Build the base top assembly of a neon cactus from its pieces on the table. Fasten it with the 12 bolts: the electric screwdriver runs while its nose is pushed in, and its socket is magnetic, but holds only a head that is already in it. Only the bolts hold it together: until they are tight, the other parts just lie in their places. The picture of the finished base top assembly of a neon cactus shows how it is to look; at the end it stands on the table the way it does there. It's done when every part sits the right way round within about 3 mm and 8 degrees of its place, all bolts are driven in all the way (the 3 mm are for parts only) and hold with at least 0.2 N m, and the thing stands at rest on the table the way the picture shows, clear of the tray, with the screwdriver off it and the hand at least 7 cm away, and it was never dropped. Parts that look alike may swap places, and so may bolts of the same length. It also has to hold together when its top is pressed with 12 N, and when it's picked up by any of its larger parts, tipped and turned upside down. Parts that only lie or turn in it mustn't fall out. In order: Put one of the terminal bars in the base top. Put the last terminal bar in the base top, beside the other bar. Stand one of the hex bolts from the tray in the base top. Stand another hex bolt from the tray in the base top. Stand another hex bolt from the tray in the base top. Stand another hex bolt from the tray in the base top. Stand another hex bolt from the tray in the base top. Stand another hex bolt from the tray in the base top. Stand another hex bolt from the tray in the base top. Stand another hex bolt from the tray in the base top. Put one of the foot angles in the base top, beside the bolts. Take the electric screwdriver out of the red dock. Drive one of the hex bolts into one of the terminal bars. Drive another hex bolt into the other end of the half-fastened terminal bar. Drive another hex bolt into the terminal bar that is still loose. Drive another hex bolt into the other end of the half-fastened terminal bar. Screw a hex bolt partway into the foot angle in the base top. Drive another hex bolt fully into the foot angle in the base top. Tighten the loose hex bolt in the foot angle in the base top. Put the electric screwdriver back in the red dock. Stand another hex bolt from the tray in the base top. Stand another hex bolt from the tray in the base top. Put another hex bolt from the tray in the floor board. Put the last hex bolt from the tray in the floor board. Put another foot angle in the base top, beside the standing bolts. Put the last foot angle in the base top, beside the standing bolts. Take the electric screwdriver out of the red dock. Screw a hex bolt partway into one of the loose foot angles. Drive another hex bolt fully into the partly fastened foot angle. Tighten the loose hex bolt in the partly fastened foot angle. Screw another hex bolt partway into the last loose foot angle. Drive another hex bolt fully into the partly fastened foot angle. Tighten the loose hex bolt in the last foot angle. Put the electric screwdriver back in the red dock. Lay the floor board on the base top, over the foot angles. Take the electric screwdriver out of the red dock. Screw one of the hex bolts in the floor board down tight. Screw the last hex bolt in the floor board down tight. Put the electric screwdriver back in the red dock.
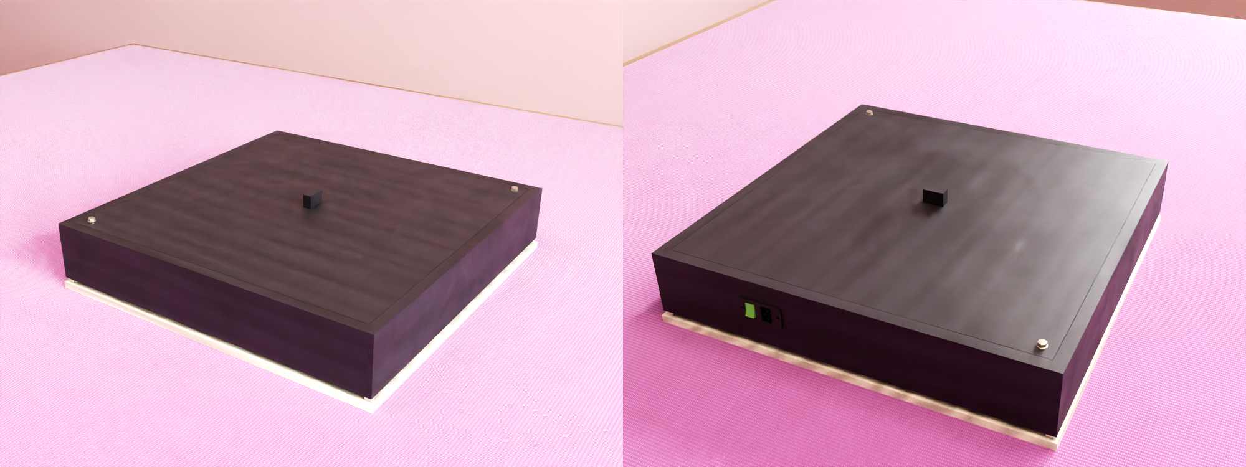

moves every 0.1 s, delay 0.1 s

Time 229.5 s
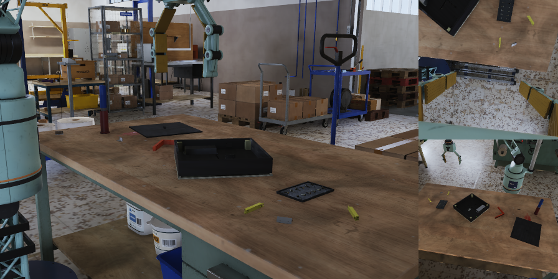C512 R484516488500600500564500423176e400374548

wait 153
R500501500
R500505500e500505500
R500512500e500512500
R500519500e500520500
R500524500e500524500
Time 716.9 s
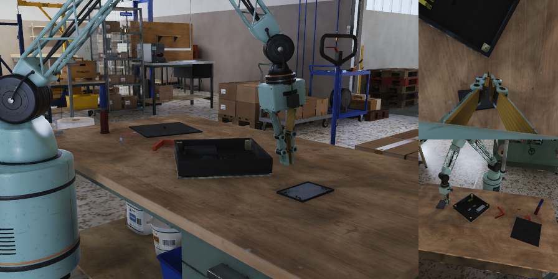C512 R556582568512599505589487543006e465410559

R460485533499511505500
R460484532500511505500
R459484533500511505500
R458484533500511505500
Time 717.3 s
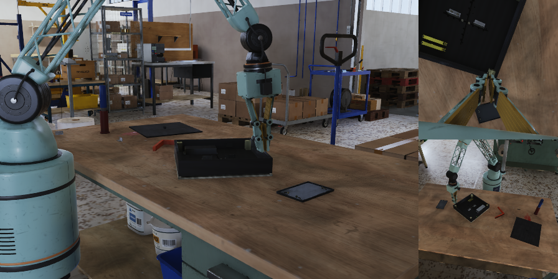C512 R538576582508600502596492528006e453402568

R458484534500511505500
R459485533500511505500
R460489533500511505500
R461496532501510505500
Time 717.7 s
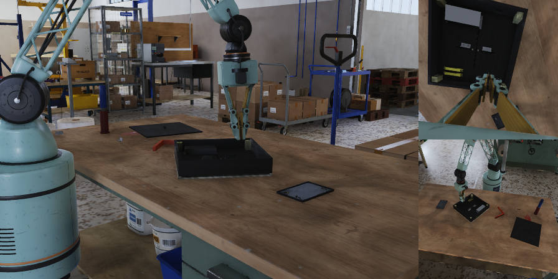C512 R520569596505600499599496511006e440396575

R469515525501508505500
R479535516501506504500
R491543509
R496539503
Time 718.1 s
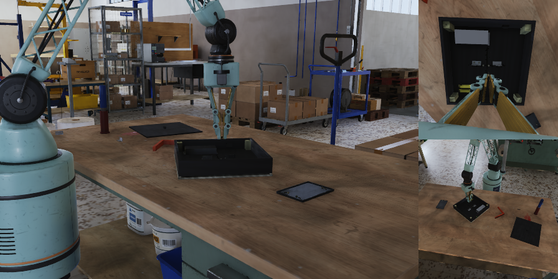C512 R509578605501600498600499500006e444399582

R500528501
R501518500
R500508500501500500500
hold
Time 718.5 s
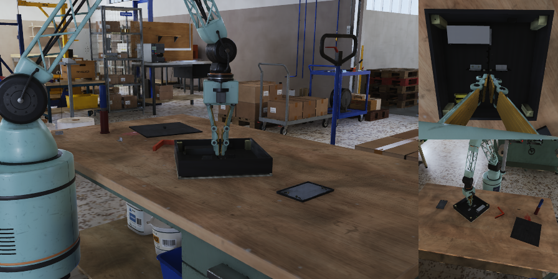C512 R509589606499600499600501500006e451404584

hold
hold
hold
hold
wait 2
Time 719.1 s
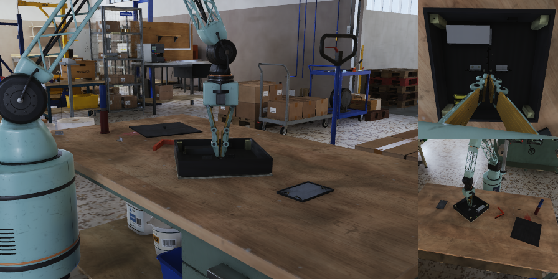C512 R508589606500600500600500500006e451404584

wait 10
R500502500
R500507500
R500511500
R500510500
R500506500
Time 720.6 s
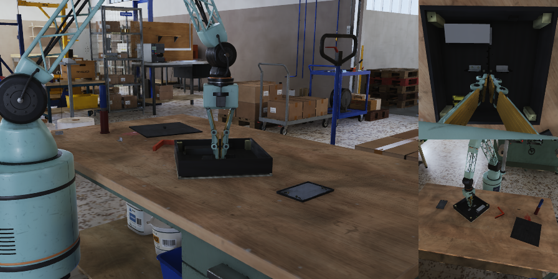C512 R509592606499600500600501500006e453406585

hold
hold
hold
hold
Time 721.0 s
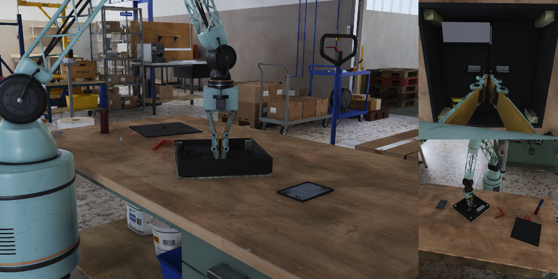C512 R509593606500600500600500500006e454406585

hold
hold
R500500500500500500506
hold
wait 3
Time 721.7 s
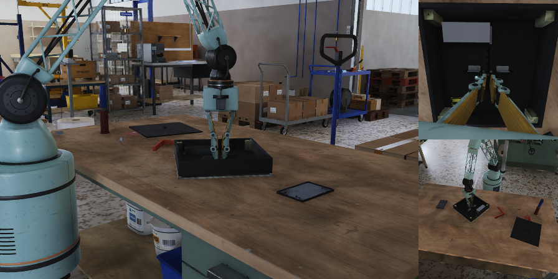C512 R509593606500600500600500500012e454406585

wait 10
R500496500
R500488500
R501476498
R505465495500499500500
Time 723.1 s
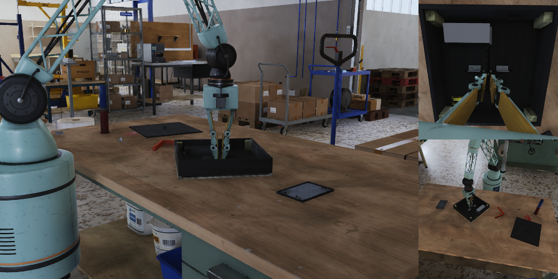C512 R509590606500600500600500500012e450403584

R515467487500496499503
R530479477500491498503
R539492469500489498503
R543499465500488498495
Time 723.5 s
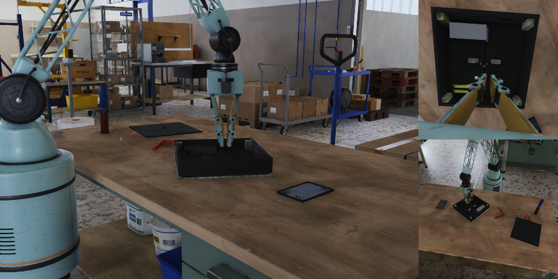C512 R517578599502600501600498509015e448400576

R543502463500488497500
R543504463500488496500
R543503464500488495500
R543504465500488495500
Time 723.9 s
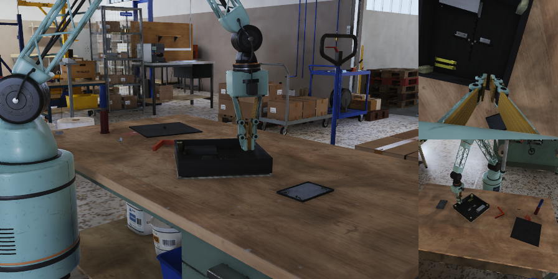C512 R536578583504600503596495527010e457405566

R543504465499488495500
R542504466500488495500
R543504466500488495500
R543504464500488495500
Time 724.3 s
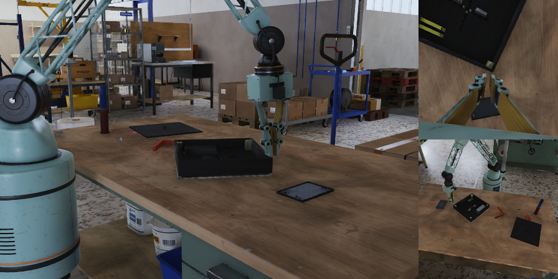C512 R554580569508600506589491544010e466412557

R543505464501488496500
R543506464501488496500
R540512469501489495500
R532519475501491496500
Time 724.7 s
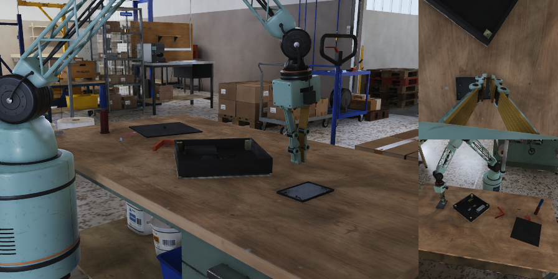C512 R572582553510599509580487559010e477421546

R521523484500495497500
R510521493500498497500
R503514498
hold
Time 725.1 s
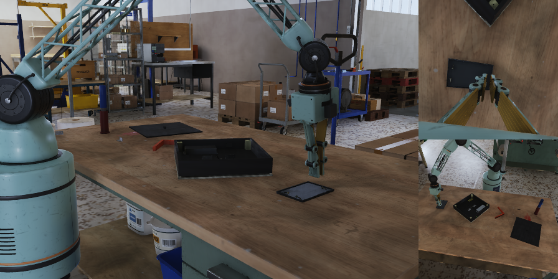C512 R579590547511599512575484564010e483428543

R500502501
hold
hold
hold
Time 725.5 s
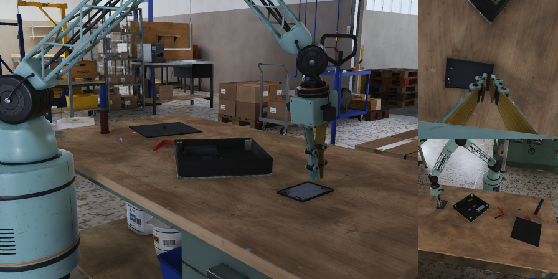C512 R580591548512599511575483564010e483427543

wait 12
R500501500
R503507497500501500500
R506514493500502500500
R505515494
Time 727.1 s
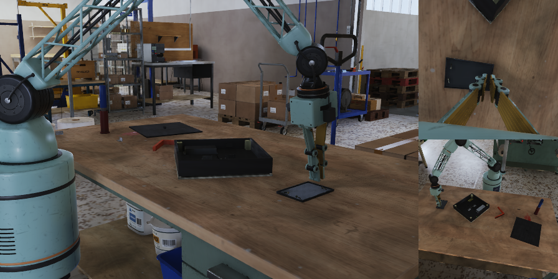C512 R580593547513599511575483564010e485430542

R502511498
R500507500
R500507500
hold
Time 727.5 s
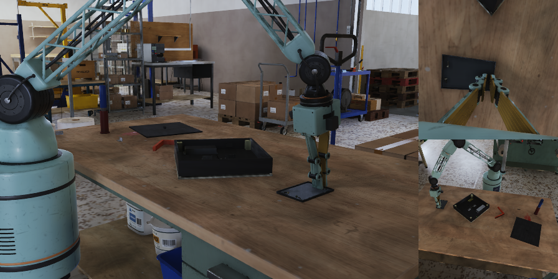C512 R581598545512599511576483563010e487432542

hold
hold
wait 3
R500503500500500500495
R500503500500500500495
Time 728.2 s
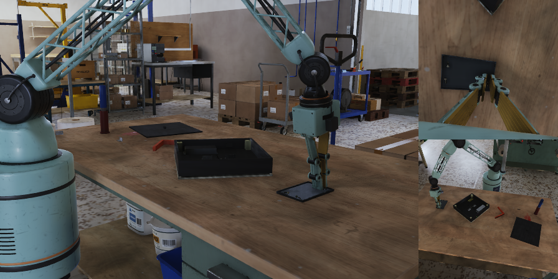C512 R581598545513599511576483563007e487432542

hold
hold
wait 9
R500497501
R500490501
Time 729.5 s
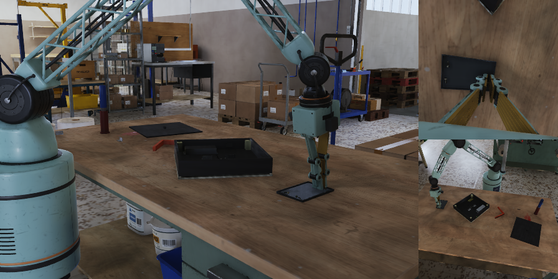C512 R581598546513599511576483563006e486432542

R498476502
R496465504500501500500
R487465513499503501500
R476474524499506502500
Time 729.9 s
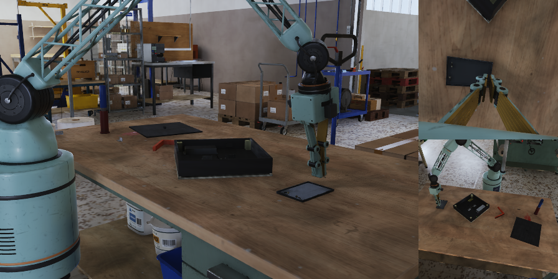C512 R579585548513599510577483561006e479424544

R468484533498508502500
R463489536498508503500
R463494538499508504500
R463496536499508504500
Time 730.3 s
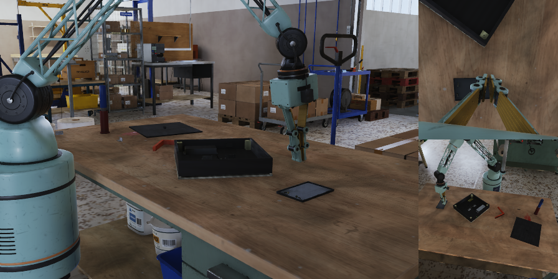C512 R564580563512599506584486552006e469414554

R462496537499508504500
R460496537499508504500
R460495536499509504500
R462495536500509504500
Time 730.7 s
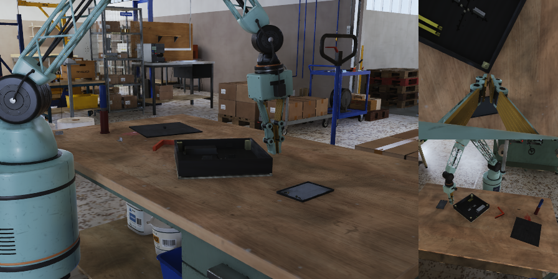C512 R547578579510599503591490540006e460407565

R463496536500508504500
R463496535500508505500
R462495535500508505500
R462495534500508504500
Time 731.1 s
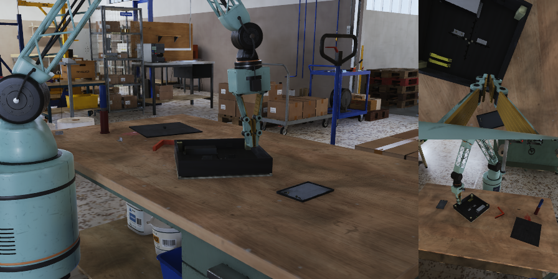C512 R531576594506600501596494528006e451402574

R462495535500508504500
R462497537501509505500
R463503537501508505500
R464512534501507504500
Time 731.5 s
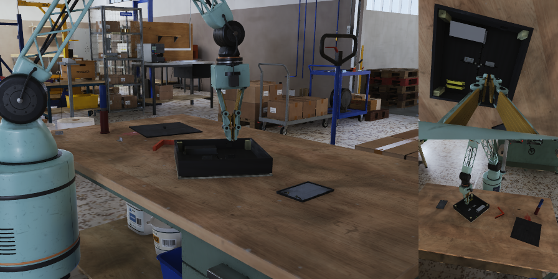C512 R515575609503600499599497516006e443399583

R473523526501506503500
R485531516501504503500
R495529507
R500522502
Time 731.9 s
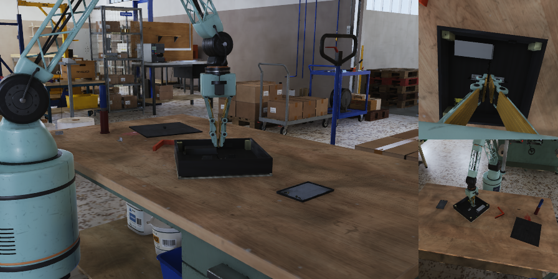C512 R507586617500600498600500510006e447403591

R501511500
R501505500
hold
hold
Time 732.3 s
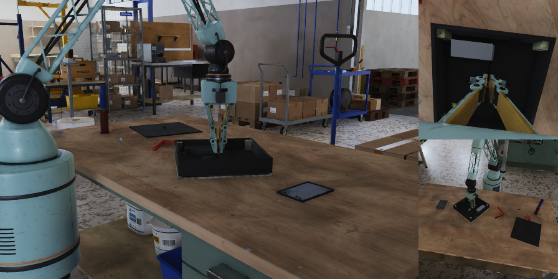C512 R507589617499600499599501510006e449405591

hold
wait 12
R500501500
R500506500
R500511499
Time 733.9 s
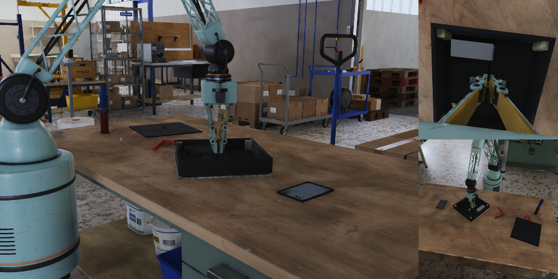C512 R507590617500600500599500510006e450405591

R500511499
R500508500
hold
hold
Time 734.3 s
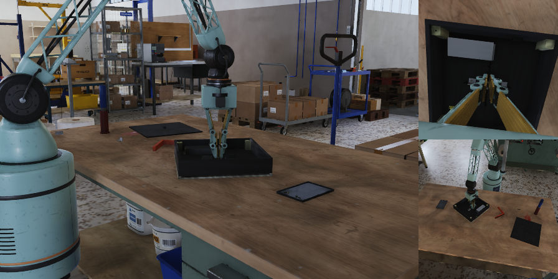C512 R507594617499600500599501510006e453407592

hold
hold
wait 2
R500501500500500500506
hold
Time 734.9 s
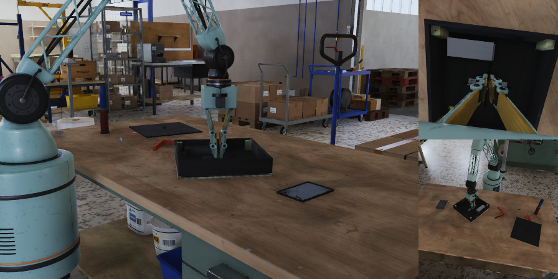C512 R507593617500600500599500510006e453407592

R500500500
hold
hold
hold
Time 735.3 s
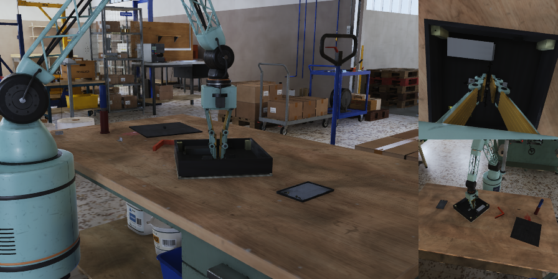C512 R507593617500600500599501510012e452407592

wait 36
R500494500
R501486500
R503474498
R505466495500499501503
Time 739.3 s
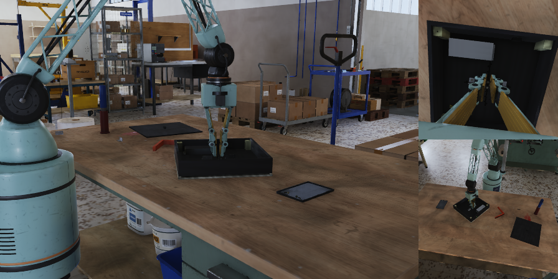C512 R507589617500600500599500510012e449404590

R511468481500495502503
R521480466500492502503
R527493456499490503495
R528500454499489504500
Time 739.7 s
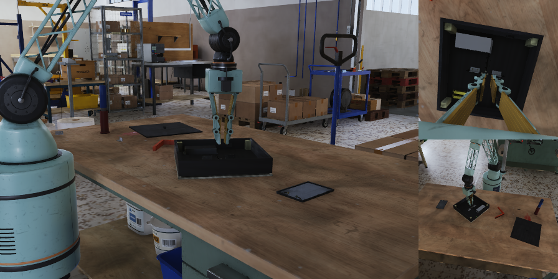C512 R514578607498600500598502518015e448401580

R528503453498489504500
R527501452498489503500
R527501453497489502500
R527504453497489501500
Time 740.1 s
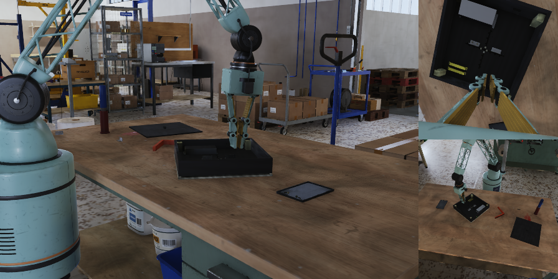C512 R525578587492600499594508535010e457405570

R526505453497489501500
R525504452497489502500
R527504452497489502500
R527505452496489501500
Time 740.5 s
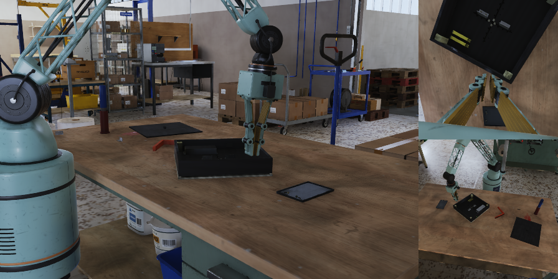C512 R537579567489599496586512549010e466411560

R527507452496489501500
R527508453496489501500
R524514458496491501500
R518521469497493501500
